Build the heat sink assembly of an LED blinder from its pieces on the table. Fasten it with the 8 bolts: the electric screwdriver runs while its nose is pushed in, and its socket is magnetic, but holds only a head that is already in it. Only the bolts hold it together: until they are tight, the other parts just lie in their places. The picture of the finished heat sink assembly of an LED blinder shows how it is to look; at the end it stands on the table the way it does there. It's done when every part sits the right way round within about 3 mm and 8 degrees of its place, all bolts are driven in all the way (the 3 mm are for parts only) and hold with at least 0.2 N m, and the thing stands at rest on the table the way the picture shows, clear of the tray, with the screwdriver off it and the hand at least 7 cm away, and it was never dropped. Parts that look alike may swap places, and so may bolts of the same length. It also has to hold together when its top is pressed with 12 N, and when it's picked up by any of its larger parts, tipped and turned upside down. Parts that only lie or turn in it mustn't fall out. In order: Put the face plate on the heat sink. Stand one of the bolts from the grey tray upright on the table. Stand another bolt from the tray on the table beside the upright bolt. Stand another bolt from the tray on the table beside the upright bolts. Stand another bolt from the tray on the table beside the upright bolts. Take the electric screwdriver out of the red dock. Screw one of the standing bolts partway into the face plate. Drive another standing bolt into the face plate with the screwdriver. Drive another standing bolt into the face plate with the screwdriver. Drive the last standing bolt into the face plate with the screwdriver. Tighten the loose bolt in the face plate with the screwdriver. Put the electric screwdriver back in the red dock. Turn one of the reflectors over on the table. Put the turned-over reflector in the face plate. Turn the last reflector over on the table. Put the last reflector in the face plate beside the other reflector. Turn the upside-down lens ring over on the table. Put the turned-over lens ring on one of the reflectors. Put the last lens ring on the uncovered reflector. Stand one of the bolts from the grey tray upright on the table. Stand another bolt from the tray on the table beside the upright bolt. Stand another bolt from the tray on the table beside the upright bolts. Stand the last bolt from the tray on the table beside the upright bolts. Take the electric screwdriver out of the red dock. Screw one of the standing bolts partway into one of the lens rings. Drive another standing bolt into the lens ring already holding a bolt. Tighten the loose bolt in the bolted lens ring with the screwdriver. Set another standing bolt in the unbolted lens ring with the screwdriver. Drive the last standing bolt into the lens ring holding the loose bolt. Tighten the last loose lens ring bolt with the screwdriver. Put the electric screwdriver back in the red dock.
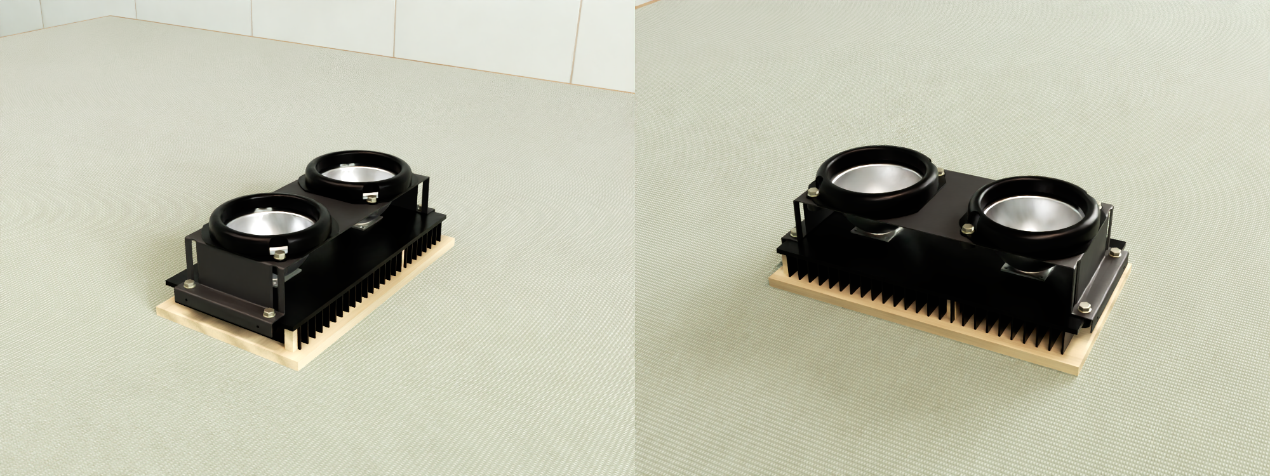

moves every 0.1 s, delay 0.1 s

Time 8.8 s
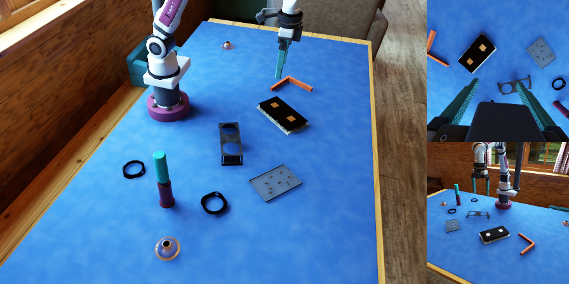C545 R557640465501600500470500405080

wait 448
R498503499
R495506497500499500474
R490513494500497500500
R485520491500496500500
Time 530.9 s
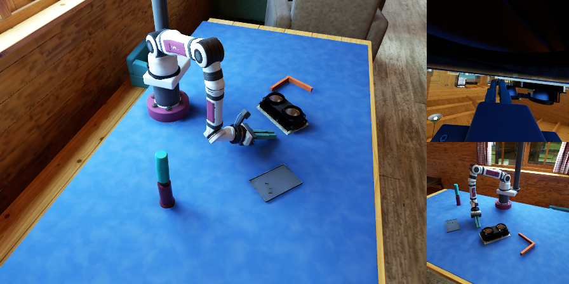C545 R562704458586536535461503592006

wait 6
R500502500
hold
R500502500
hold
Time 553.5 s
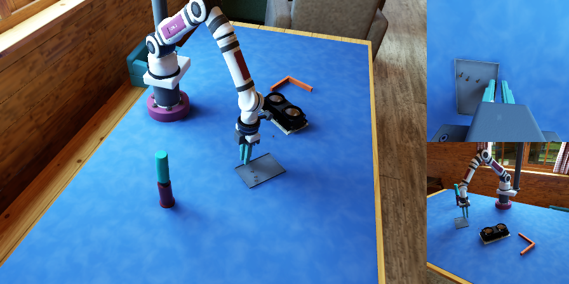C545 R532704425499600499447500585013

R504498493500483500500
R505499491500478500500
R506499489500475500500
R506498488500473500500
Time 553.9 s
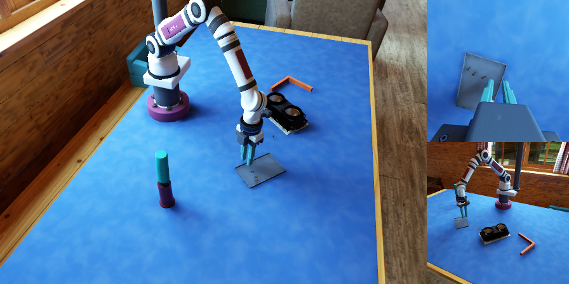C545 R534702422499600499426500568018

R506498488500473500500
R507499488500472500500
R508499488500472500500
R507499488500472500500
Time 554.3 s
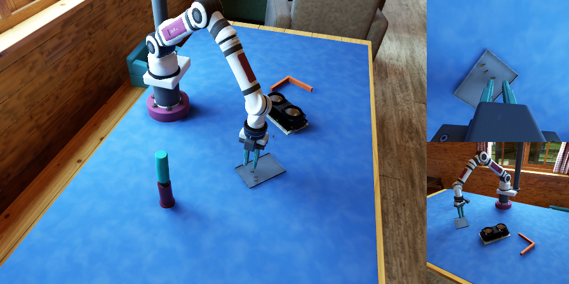C545 R537702417499600499406499533018

R507498489500473500500
R507499490500476500500
R506500491499480499500
R504502493499485499500
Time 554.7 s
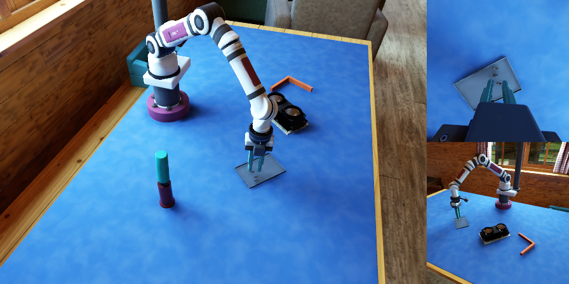C545 R540701413499600500400499497018

R502505496500490500500
R501510498500495500500
R500511499500498500500
R500509500
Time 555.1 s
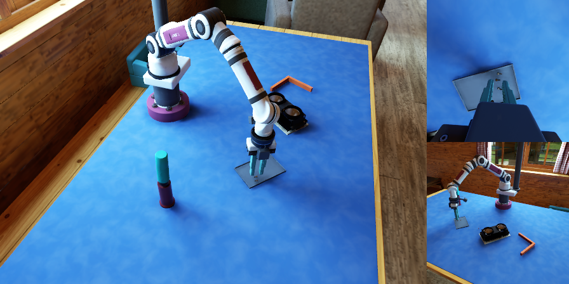C545 R540704411500600499401500484018

R500505500
hold
hold
hold
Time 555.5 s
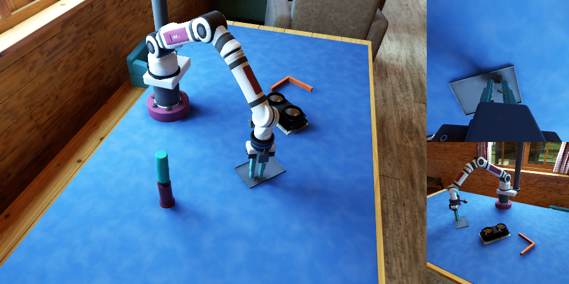C545 R540706411500600499401500484018

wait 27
R500501499
R500502499
R500503500
R500503500
R500503500
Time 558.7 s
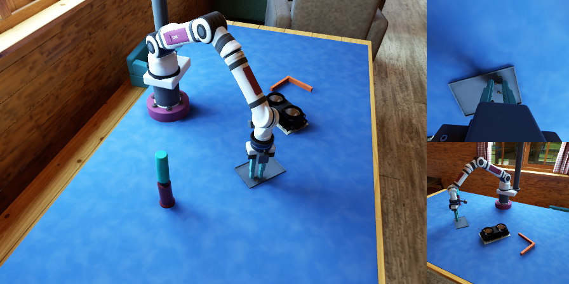C545 R540707411500600499401500484018

R500502500
R501502500
R501502500
R500502500
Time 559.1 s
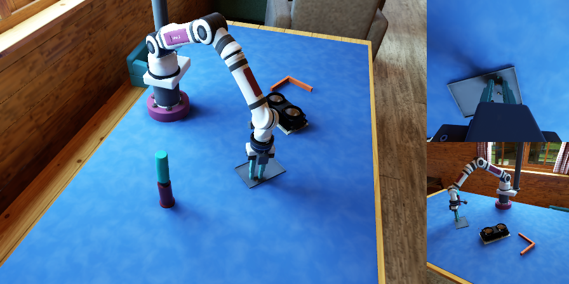C545 R540708411500600499401499484017

R500500500
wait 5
R500500500500500500482
hold
hold
hold
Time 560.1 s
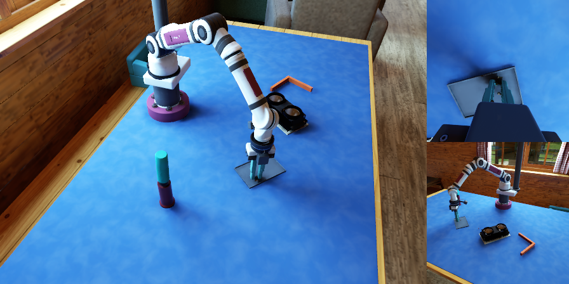C545 R540708411500600499401500484010

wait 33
R500498500
R500496500
R500494500500498500500
R500495501500495500500
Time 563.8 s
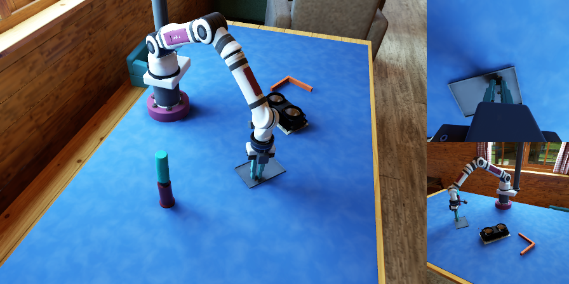C545 R540707411500600499401500484010

R501497501500490500500
R502499502500485500500
R503500502500480500500
R503500502500475500500
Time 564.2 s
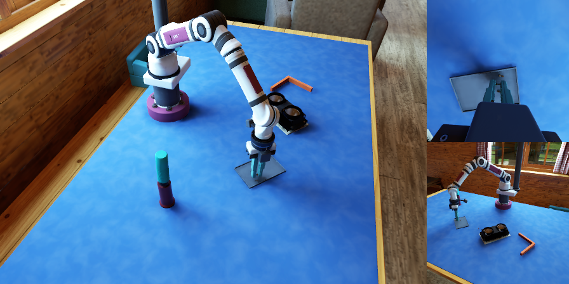C545 R541706412500600499406500467010

R503500502500471500500
R504500503500470500500
R504500504500471500500
R503500503500471500500
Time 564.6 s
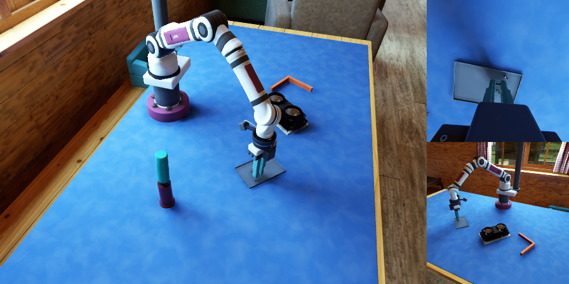C545 R542706413500600499427500432010

R503500502500474500500
R503500502500478500500
R502501501500484500500
R501502501500490500500
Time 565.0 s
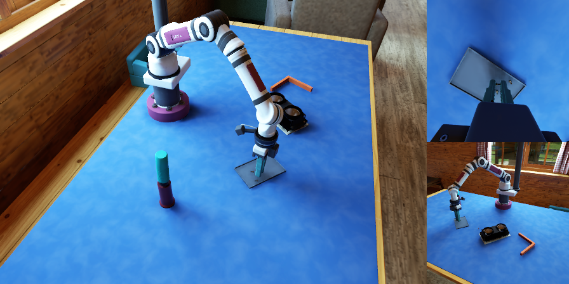C545 R543706414501600499455500411010

R501503501500495500500
R500504501
R500503500
hold
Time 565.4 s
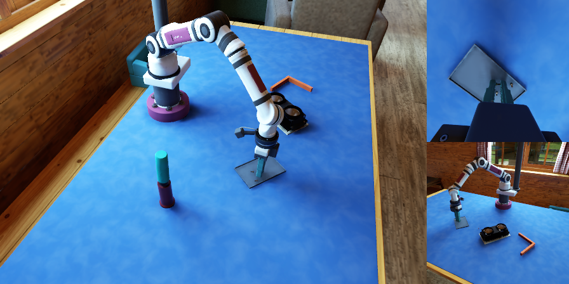C545 R543707414501600500461500408010

hold
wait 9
R500501500
R500502500
R500502500
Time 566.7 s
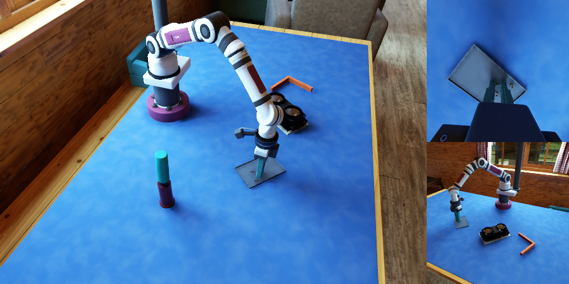C545 R543708414501600500461500408010

R500502500
hold
R500500500
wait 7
R500500500500500500515
R500500500500500500508
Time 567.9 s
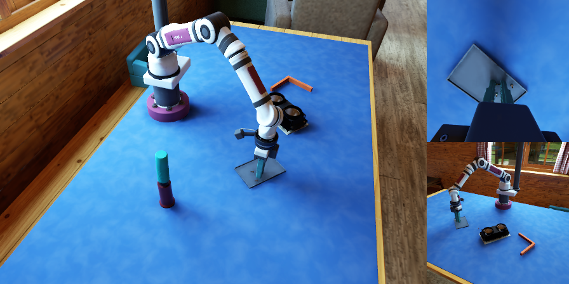C545 R543708414501600500461500408010

hold
hold
hold
hold
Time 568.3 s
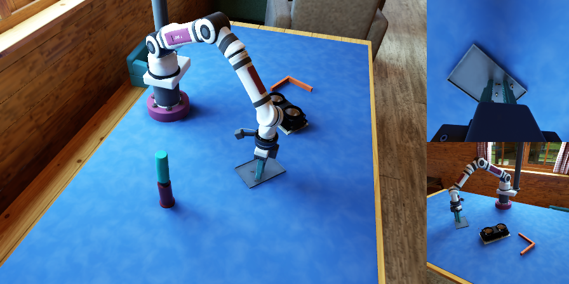C545 R543708414501600500461500408018

hold
hold
hold
hold
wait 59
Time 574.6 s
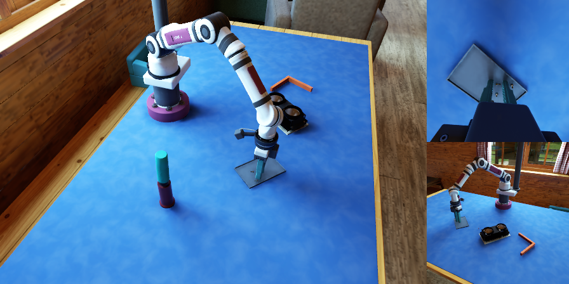C545 R543708414501600500461500408018

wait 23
R500499500
R500496500
R500494500500501500500
R500494500500503500500
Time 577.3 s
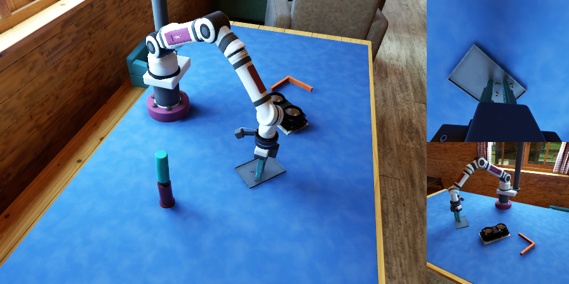C545 R543706414501600499461500408018

R500495501500507500494
R500497501500512500500
R500498500499517499500
R501498500499522499500
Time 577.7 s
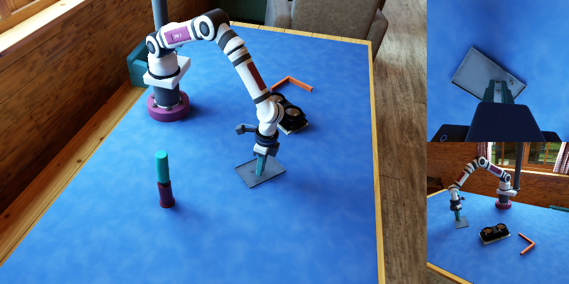C545 R543705414501600499446499416012

R501497501498525499500
R501497501498527500500
R500498501499527500500
R500498501499527499500
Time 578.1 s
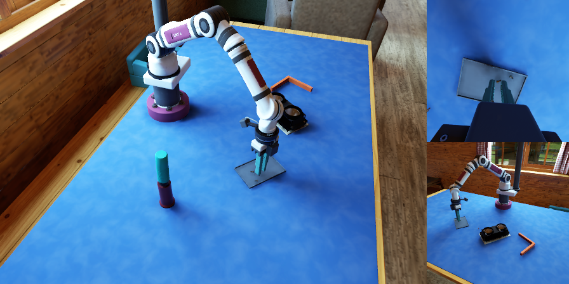C545 R544704414501600496419498442012

R500497501499528499500
R501497501498528500500
R501497501498528500500
R500497501498528499500
